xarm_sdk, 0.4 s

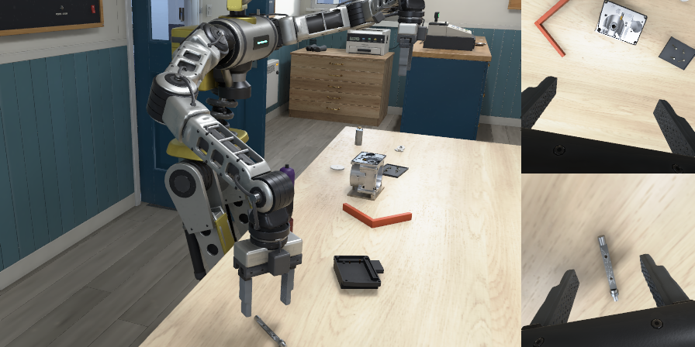R 361 -617 813, 0 0 -100, 63 78 0, 70. L 481 136 1139, 0 0 -100, 0 100 0, 110. Base. Camera 626 -1400 1338, -32 89 -33, 94 35 3
right.set_servo_cartesian([361.2, -617.4, 812.7, -179.8, 0.1, 141.1])
right.set_gripper_position(541)
left.set_servo_cartesian([480.9, 135.6, 1139.3, -180.0, 0.2, -179.7])
left.set_gripper_position(850)
base.move(0.0, 0.0, 0.0)

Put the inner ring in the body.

right.set_servo_cartesian([349.9, -610.9, 787.9, -179.8, 0.1, 140.4])
right.set_gripper_position(223)
left.set_servo_cartesian([480.9, 135.8, 1139.3, -180.0, 0.2, -179.7])
base.move(-0.1, 0.0, 0.0)
